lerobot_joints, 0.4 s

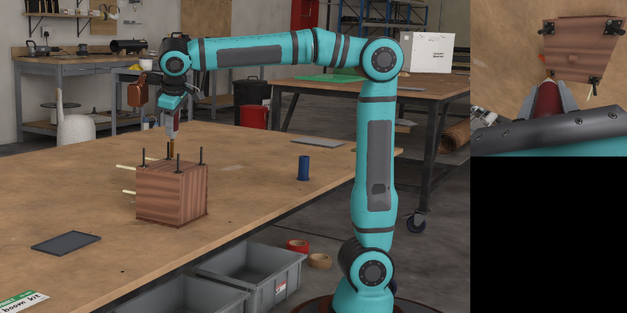R joints -37 -3 99 -24 84 24, 568 270 257, 26 -31 -91, -22 90 -37, 34. Base. Camera -509 1653 555, 52 -83 -21, -84 -54 3
{"j1.pos": -37.0, "j2.pos": -3.2, "j3.pos": 99.2, "j4.pos": -24.0, "j5.pos": 83.7, "j6.pos": 23.8, "grip.pos": 31, "forward.pos": 0.0, "left.pos": 0.0, "turn_left.pos": 0.0}

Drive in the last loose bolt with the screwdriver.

{"j1.pos": -36.6, "j2.pos": -3.2, "j3.pos": 99.4, "j4.pos": -23.6, "j5.pos": 83.5, "j6.pos": 8.5, "grip.pos": 0, "forward.pos": 0.0, "left.pos": -0.1, "turn_left.pos": 0.0}
